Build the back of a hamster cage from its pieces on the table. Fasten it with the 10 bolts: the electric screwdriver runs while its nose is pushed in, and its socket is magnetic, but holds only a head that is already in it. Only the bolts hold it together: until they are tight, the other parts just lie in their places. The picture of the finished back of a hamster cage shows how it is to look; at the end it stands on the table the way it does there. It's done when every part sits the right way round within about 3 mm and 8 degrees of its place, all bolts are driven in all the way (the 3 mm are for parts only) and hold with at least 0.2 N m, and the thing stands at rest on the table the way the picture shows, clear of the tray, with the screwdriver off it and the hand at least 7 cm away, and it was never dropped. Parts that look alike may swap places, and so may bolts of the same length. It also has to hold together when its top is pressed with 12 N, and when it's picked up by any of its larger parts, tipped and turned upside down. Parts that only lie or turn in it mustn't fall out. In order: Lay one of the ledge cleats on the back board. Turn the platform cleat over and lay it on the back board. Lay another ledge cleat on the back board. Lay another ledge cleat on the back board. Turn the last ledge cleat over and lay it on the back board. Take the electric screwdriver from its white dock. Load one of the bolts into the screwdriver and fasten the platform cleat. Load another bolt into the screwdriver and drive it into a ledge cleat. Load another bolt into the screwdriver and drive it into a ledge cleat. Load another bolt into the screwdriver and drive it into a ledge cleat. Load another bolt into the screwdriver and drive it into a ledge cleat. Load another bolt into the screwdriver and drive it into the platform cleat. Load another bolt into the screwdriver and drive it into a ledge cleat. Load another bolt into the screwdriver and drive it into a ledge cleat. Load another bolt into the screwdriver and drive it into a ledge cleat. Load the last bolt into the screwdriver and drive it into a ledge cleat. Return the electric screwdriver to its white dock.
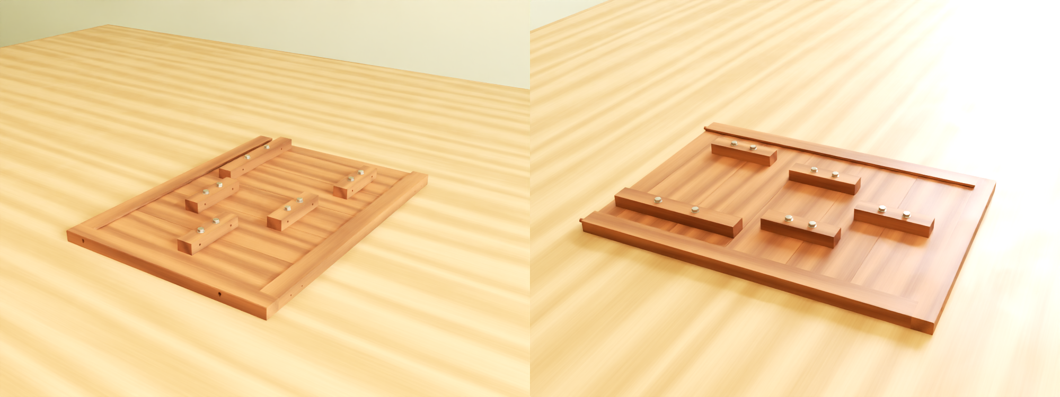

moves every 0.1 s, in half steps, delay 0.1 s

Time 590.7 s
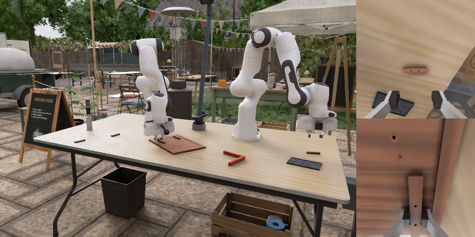C512 R472623658501600499414500448015e451478715 L689603606500600500598500482050e632467658

R499504503499500498500 L501504497501470506500
L498508497503456510500e510504494
R498494501 L496510498504446511500
R497472502500496500500 L497510499507442512500
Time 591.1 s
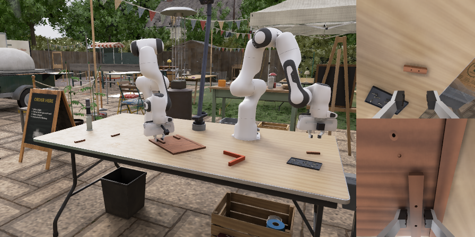C512 R472624658501600499414500448026e451479714 L689604606495600500600504502034e633467657

R490452506500490500508 L496508498509444511500
R469450514498470501500 L497510499509444511500
R445464525501452502500 L498510497509444511500
R434478529500442500500 L498508497511444512500
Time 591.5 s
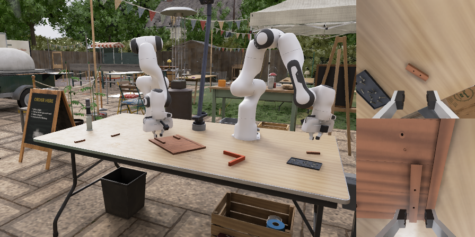C512 R469616660501600498420499440034e448473722 L688606606486599502589511544034e635469654

R432484530502440499500 L498508497513444511500
R429490532502440499500 L499508498515444510500
R429490532500440500500 L499508498515444510500
R428492535501440502500 L497508499517446509500
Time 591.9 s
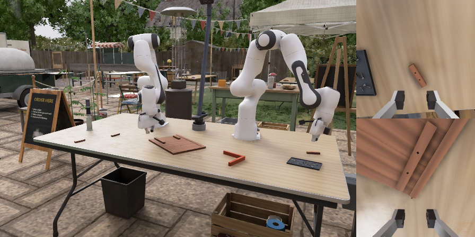C512 R455612666501600499454499411034e443469731 L688608605477597503562512578034e637471651

R428492531501440502500 L496510498517448509500
R429496530500442500500 L496516498517452509500
R432496530500442500500 L497520499514462508500
R430496531501440502500 L498526501509478504500
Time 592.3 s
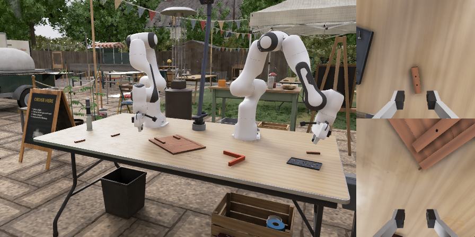C512 R438611674501600499502499400034e438467738 L687611605468595505522502597034e639474646

R429498532501440502500 L498526501
R430502534500442500500 L498518501
R430502534500442500500 L500506500
R431504533501440502500
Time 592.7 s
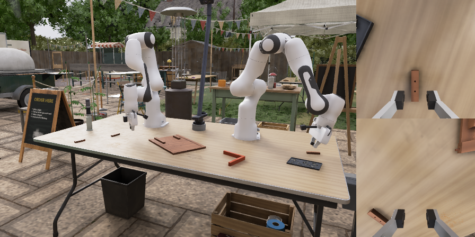C512 R423611680501600499545499411034e433467743 L686615605467594506516500599034e640476643

R433506532501442502500
R439510531501448502500
R450516525500458500500e467510503
R471524514500478500500
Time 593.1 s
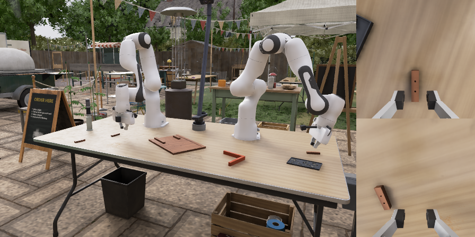C512 R411612686500600500575500434034e428467745 L687615605467594505517500599034e640476643

R490526506500494500500
R498518501
hold
R500500500501500502500
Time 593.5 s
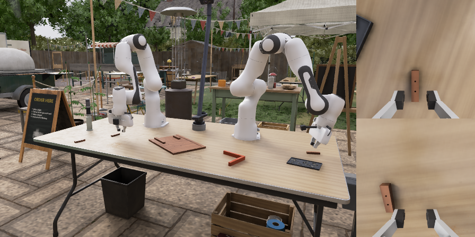C512 R407617688501600500582499442034e422470743 L686615605467594506517500599034e640476643

hold
hold
hold
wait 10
L499512498
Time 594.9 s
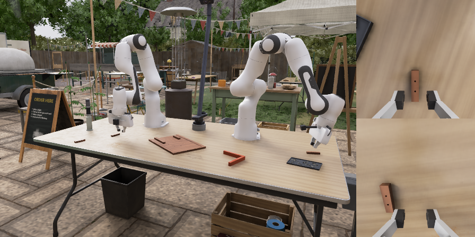C512 R407617688500600500582500442034e423470743 L687615605467594505517500599034e640476643

L499524498
L499532498
L499528498
L500524500
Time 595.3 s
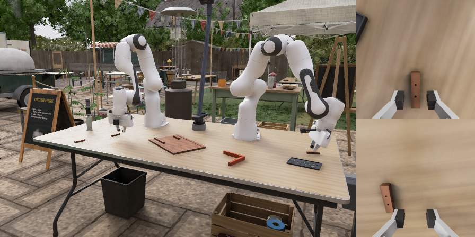C512 R407617688500600500582500442034e423470743 L686621604467594506517500599034e642479639

L503520501
L503516501
L500512500
hold
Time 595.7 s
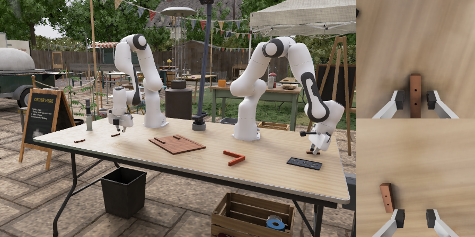C512 R407617688500600500582500442034e423470743 L687624604467594506517500599034e643481637

hold
L500500500500500500466
hold
hold
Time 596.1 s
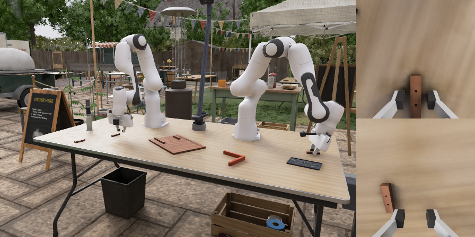C512 R407617688500600500582500442034e423470743 L687624604467594505517500599019e643481637

hold
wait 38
L495482499
L487458494500502500500
L459446482499506498500
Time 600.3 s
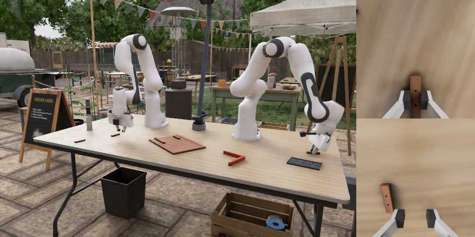C512 R407617688500600500582500442034e423470743 L686623604467594506517500599015e643481638

L426456472500510500500
L405470465500512500500
L400480463500514500500
L398482464500514500500
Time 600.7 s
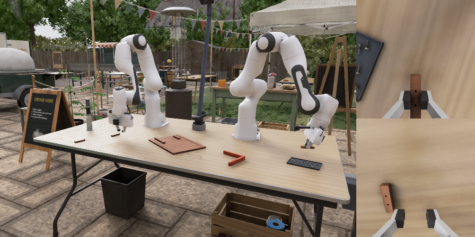C512 R407617688500600500582500442034e423470743 L671614598468595507523501597015e632472645

R500500500 L399480466499514498500
L399480469499514498500
L392482477500514500500
L390484483500514500500
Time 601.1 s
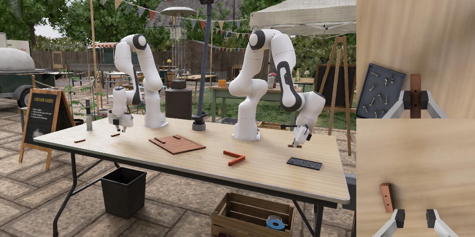C512 R407617688500600500582500442034e423470743 L652610591470595510532500595015e626470647

L392488486498516501500
L393492491500516500500
L393494495500514500500
L392494501500516500500
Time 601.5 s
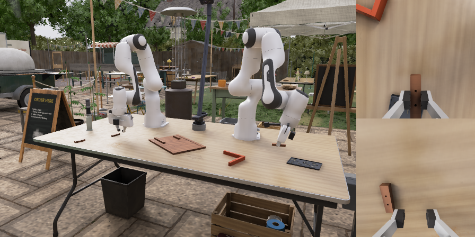C512 R407617688500600500582500442034e423470743 L629608588472595513542500591015e619467651

L390496506498516501500
L388498510500516500500
L389500511500514500500
L391502512500516500500
